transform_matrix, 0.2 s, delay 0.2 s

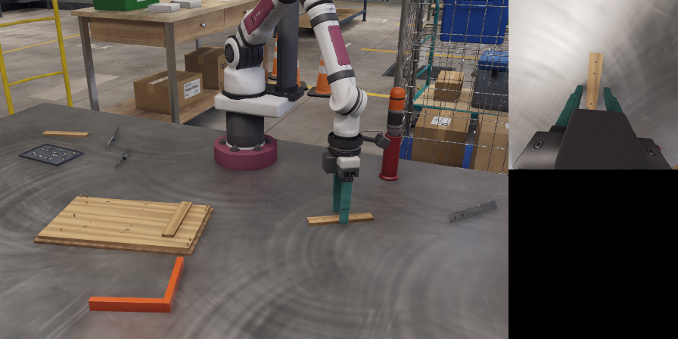R 222 330 780, 0 0 -100, -83 -55 0, 40. Camera 1176 582 1318, -82 -39 -41, -42 91 -1
matrix: 0.554 -0.833 0.002 0.222 -0.833 -0.554 -0.001 0.330 0.002 -0.001 -1.000 0.780; gripper: 0.040

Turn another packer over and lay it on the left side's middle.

matrix: 0.553 -0.833 0.003 0.223 -0.833 -0.553 0.000 0.331 0.002 -0.003 -1.000 0.775
